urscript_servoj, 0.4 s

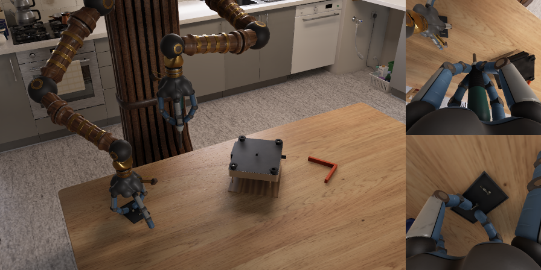R joints 65 56 -111 87 55 -71 110, 608 -363 764, 0 0 -100, 26 -97 0, 16, tips 0 -17 163, 146 0 158, 0 18 163, -146 0 158. L joints 9 73 -80 93 73 -99 62, 619 -138 1115, 0 -1 -100, -94 34 0, 23, tips 0 22 178, 15 -4 177, -7 -21 177, -29 7 177. Torso joints 487. Base. Camera 1850 -609 1832, -78 36 -51, 44 90 -4
servoj([1.1331, 0.9804, -1.9321, 1.5265, 0.9605, -1.2428, 1.9187]) # right
rq_move(235) # right
set_thumb([0.000, -0.017, 0.163]) # right
set_index([0.146, 0.000, 0.158]) # right
set_middle([0.000, 0.018, 0.163]) # right
set_ring([-0.146, 0.000, 0.158]) # right
servoj([0.1487, 1.2776, -1.4047, 1.6183, 1.2765, -1.7353, 1.0738]) # left
rq_move(225) # left
set_thumb([0.000, 0.022, 0.178]) # left
set_index([0.015, -0.004, 0.177]) # left
set_middle([-0.007, -0.021, 0.177]) # left
set_ring([-0.029, 0.007, 0.177]) # left
set_torso([0.487])
set_base([0.000, 0.000, 0.0000])

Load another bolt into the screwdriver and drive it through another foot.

servoj([1.1326, 0.9776, -1.9333, 1.5245, 0.9578, -1.2411, 1.9191]) # right
rq_move(248) # right
set_thumb([0.000, -0.012, 0.163]) # right
set_middle([0.000, 0.013, 0.163]) # right
set_ring([-0.145, 0.000, 0.159]) # right
servoj([0.1478, 1.2790, -1.4039, 1.6177, 1.2774, -1.7369, 1.0741]) # left
rq_move(244) # left
set_thumb([0.004, 0.000, 0.164]) # left
set_index([-0.007, 0.001, 0.163]) # left
set_middle([-0.009, 0.015, 0.151]) # left
set_ring([0.011, -0.002, 0.149]) # left
set_base([0.000, 0.000, -0.0003])
